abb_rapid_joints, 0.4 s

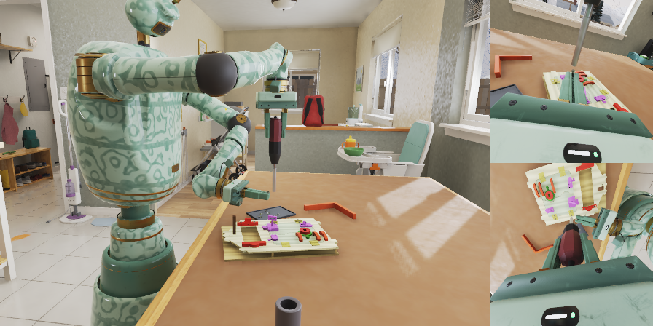R joints 96 18 -79 91 134 -126 12, 483 -50 304, 0 -1 -100, -96 -26 0, 34. L joints 71 -3 -133 92 23 -127 -8, 456 -43 110, 98 -17 -7, -17 -98 0, 2. Torso joints 338. Base. Camera 536 -992 410, -15 97 -20, 99 15 0
T_ROB_R: MoveAbsJ [95.8,17.8,-78.7,90.5,133.5,-126.4,11.8], vmax, fine, tool0;
T_ROB_R: g_MoveTo 34.2;
T_ROB_L: MoveAbsJ [70.6,-2.8,-132.6,92.4,23.3,-126.9,-8.1], vmax, fine, tool0;
T_ROB_L: g_MoveTo 1.8;
Set_torso [338.3];
Set_base [0.0,0.0,0.0];

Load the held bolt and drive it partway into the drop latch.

T_ROB_R: MoveAbsJ [95.9,17.8,-78.7,90.5,133.6,-126.5,11.8], vmax, fine, tool0;
T_ROB_R: g_MoveTo 24.4;
T_ROB_L: MoveAbsJ [70.2,-2.5,-132.0,91.6,21.8,-125.2,-9.4], vmax, fine, tool0;
T_ROB_L: g_MoveTo 0.0;
